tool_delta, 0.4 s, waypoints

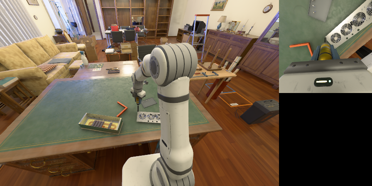R -12 549 517, 0 100 0, 75 0 -66, 32. Base. Camera 709, 0 66 75, 100 0 0

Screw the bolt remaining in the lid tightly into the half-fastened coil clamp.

R491500480500500500468 B500500500
